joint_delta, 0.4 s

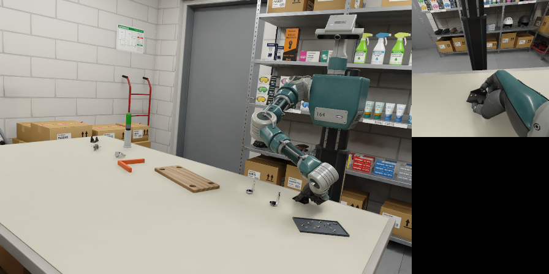R joints 64 2 -102 69 108 -106 -77, 329 26 14, -19 -62 -76, -96 29 1, 15, tips 16 25 124, 15 65 125, 7 44 68, -10 41 60, -22 41 54. Torso joints 680. Base. Camera 1481 394 420, -79 -58 -18, -60 79 9

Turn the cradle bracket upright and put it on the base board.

R500500500499499501498486t499514497i502486496m500501497r500501497l500501498
